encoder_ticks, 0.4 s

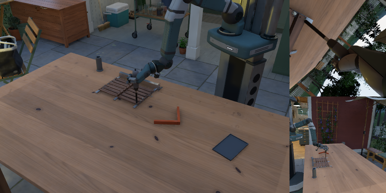R joints 7 60 111 -70 -90, 683 -109 167, 71 -69 -15, 68 72 -11, 0, tips 35 62 103, 20 36 70, 5 35 70. Torso joints 710. Base. Camera 1239 1015 880, -43 -71 -55, -85 52 -1
2126,2730,3312,1249,1027,0,35,62,103,20,36,70,5,35,70,710,0,0,2048

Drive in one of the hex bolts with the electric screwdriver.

2120,2727,3323,1240,1027,0,34,65,102,20,46,58,5,44,56,711,0,0,2048
